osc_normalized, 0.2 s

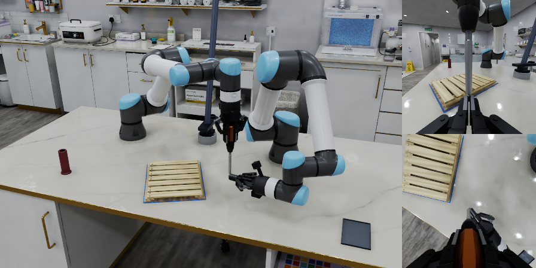R 477 264 273, 1 2 -100, -62 79 1, 30. L 482 286 96, -26 -97 -5, -97 26 0, 2. Camera 1807 642 905, -85 -32 -41, -34 94 -2

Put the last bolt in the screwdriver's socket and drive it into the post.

[-0.001, -0.003, -0.031, 0.000, 0.000, 0.000, 0.50, 0.000, 0.000, 0.000, 0.000, 0.000, 0.000, 1.00]
